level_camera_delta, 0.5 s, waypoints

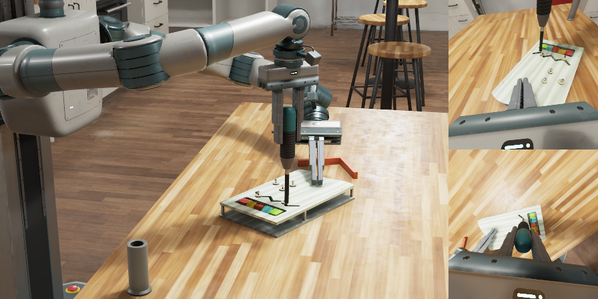R 137 514 1612, 0 100 0, -91 0 -42, 35. L 224 665 1738, -6 61 -79, -100 0 7, 4. Base. Camera 720, 0 32 95, 100 1 0

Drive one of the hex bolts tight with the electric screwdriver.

R500516500500500499465 L500504501501500500503 B500500500
